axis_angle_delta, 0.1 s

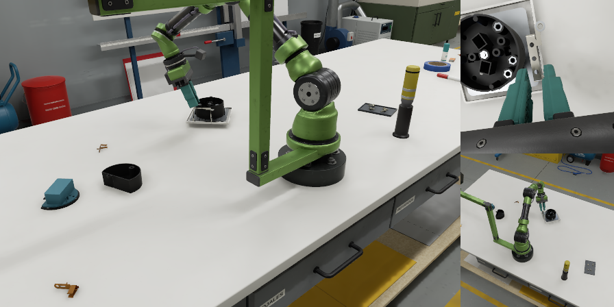R 438 48 845, -25 -25 -93, -69 72 0, 17. Camera -573 751 1269, 69 -58 -44, -65 -76 -2

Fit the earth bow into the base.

position: -0.2 -0.2 -0.6; rotation: 0.21 -0.89 0.41 0.1
